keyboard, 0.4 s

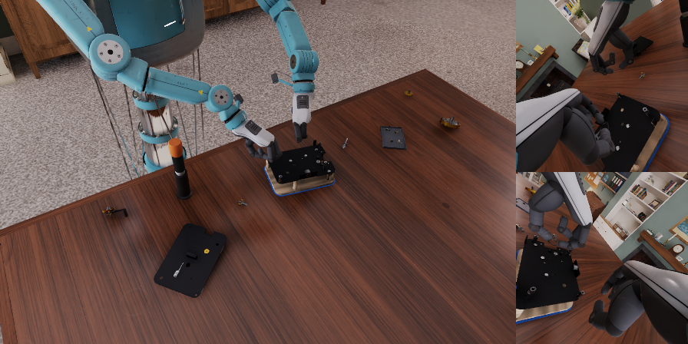R 24 804 827, 15 99 -8, 85 -17 -50, 6, tips 18 32 106, 18 63 108, 7 43 74. L 126 806 930, 3 100 -3, 0 3 100, 5, tips 17 -31 107, 18 -60 108, 6 -44 67. Base. Camera 1698, 0 72 70, 100 0 0

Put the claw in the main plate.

L> x5 thumb 0 -1 -1 B 25 79 -5.9
